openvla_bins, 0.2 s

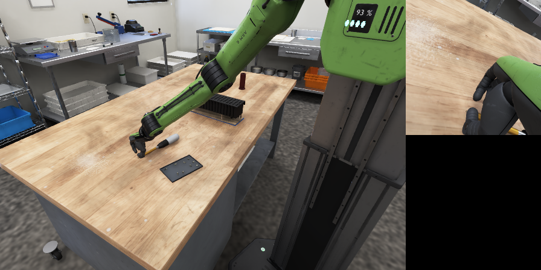R -276 86 957, -10 85 51, -65 -45 62, 5, tips 17 32 107, 18 61 107, 6 44 72, -10 41 64. Base. Camera 606, 0 -84 -54

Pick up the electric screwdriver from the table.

132 120 129 128 124 131 18 128 128 128 128 128 128 128 128 129 128 128 128 128 128 128
